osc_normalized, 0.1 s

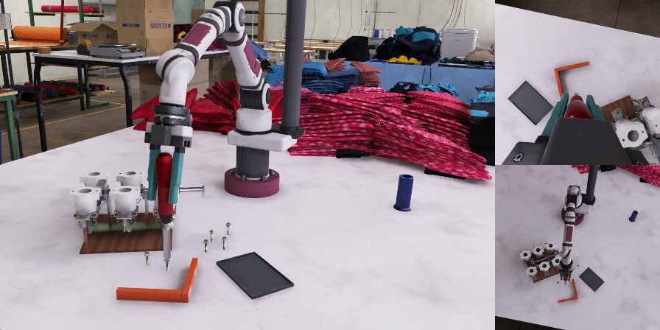R 538 54 169, 26 3 -97, 10 -99 0, 35. Camera 1215 547 495, -87 -40 -30, -43 90 3

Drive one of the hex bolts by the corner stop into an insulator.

[0.000, 0.000, -0.004, 0.000, 0.000, 0.000, 0.38]
